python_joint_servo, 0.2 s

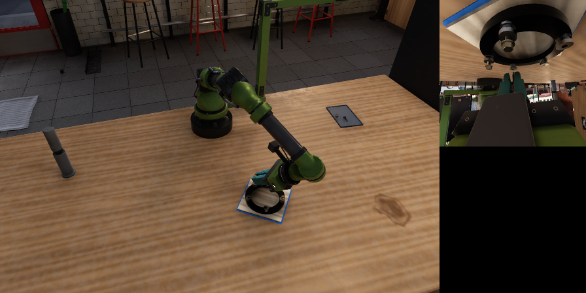R joints 3 61 33 70 -83 136 -58, 385 57 58, -62 -40 -67, 62 -78 -11, 10. Camera 1023 -227 782, -74 19 -65, 26 96 -2
arm.servo_j([0.050, 1.069, 0.580, 1.216, -1.457, 2.368, -1.008])
arm.gripper.move(0.010)

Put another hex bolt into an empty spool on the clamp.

arm.servo_j([0.050, 1.075, 0.581, 1.215, -1.455, 2.360, -1.001])
arm.gripper.move(0.007)
